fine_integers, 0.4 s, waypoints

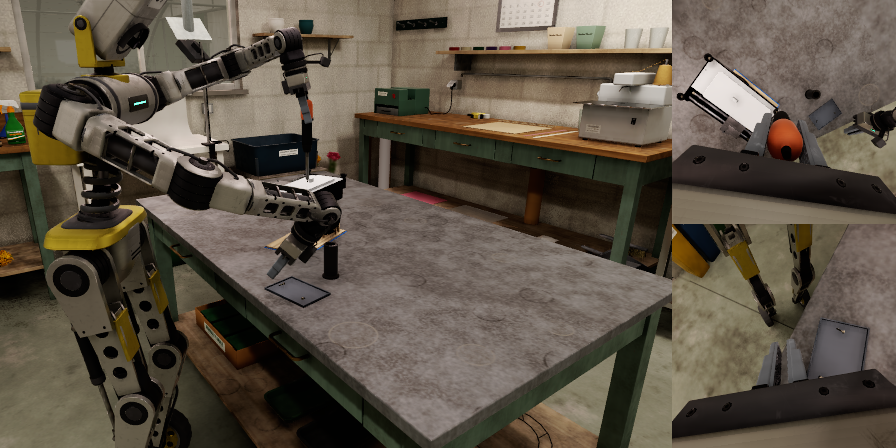R 431 -127 856, -58 18 -80, 28 96 1, 10. L 502 195 1176, 25 -1 -97, -5 -100 0, 34. Base. Camera 567 -1196 1336, 1 95 -32, 100 -1 0
43092,-12652,85561,-3517,-24730,-1337,991,50194,19495,117553,31074,-772,3961,3400,0,0,0

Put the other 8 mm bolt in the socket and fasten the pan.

45897,-12172,85434,2031,-27325,255,995,52948,28228,117211,31222,1538,3983,2409,2,0,-1
